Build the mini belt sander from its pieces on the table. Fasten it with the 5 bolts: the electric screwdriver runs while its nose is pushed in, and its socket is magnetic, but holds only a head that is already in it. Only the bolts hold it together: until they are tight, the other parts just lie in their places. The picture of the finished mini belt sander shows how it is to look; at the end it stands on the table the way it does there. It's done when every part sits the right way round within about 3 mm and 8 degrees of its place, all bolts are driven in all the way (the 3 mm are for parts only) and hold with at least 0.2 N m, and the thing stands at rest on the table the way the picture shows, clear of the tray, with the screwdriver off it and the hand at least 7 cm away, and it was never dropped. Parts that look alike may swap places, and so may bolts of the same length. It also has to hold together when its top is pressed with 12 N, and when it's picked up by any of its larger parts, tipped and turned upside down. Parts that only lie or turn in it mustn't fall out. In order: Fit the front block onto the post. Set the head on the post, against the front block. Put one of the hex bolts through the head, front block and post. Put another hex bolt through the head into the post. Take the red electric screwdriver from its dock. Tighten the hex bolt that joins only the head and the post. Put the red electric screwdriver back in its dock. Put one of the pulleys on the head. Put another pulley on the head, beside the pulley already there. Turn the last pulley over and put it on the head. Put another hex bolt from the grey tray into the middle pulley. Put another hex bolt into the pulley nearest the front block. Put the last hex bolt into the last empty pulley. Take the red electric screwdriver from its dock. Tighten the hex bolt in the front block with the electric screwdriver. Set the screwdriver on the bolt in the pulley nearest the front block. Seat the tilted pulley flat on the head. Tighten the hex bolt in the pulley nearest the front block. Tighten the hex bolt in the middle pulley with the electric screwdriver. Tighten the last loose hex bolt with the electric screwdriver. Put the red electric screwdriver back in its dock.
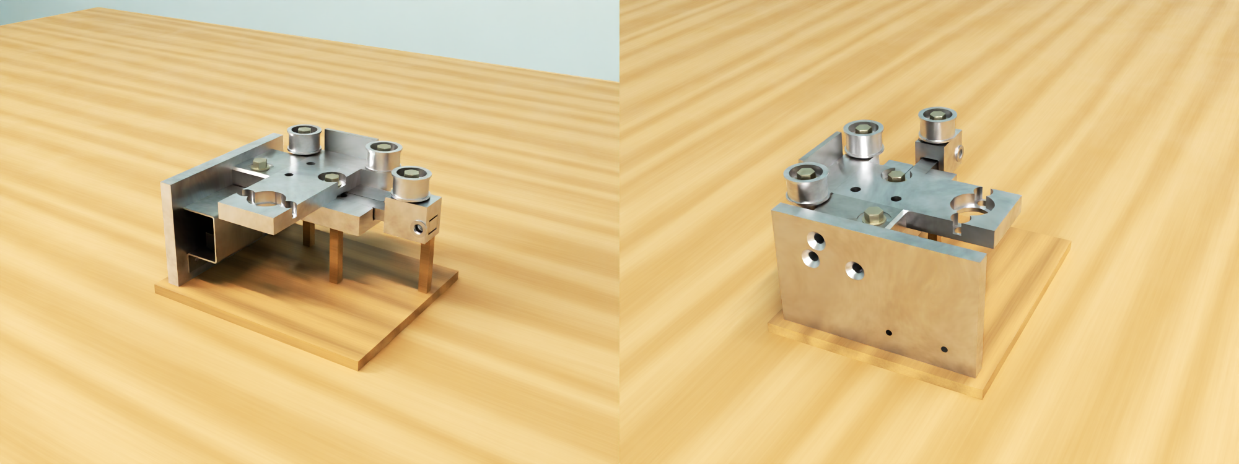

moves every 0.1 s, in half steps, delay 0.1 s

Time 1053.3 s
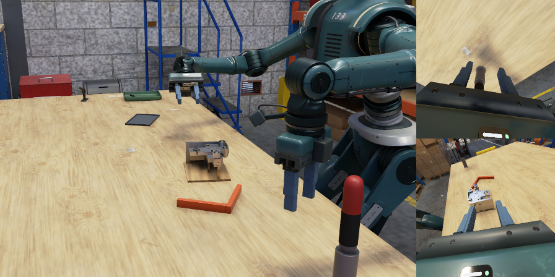C518 R488582605514537408401501486044e546568693 L540588438499600500562501578056e608531468

L495500504
hold
L500500500
hold
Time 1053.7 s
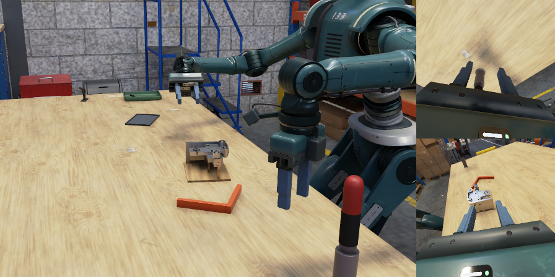C518 R488582605514537408401501486044e546568693 L539588439499600500562501578056e608531468

hold
hold
hold
hold
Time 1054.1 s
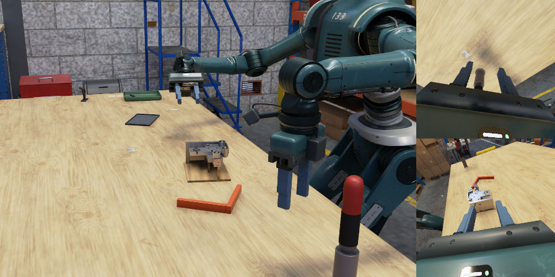C518 R488582605514537408401501486044e546568693 L539588439499600500562501578056e608531468

hold
hold
hold
hold
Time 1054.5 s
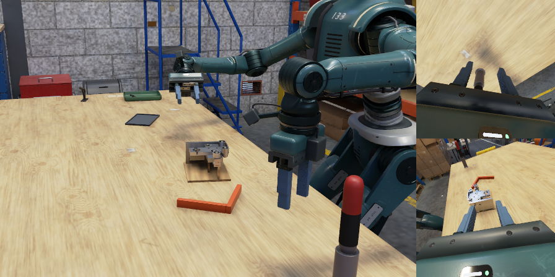C518 R488582605514537408401501486044e546568693 L539588439499600500562501578056e608531468

done
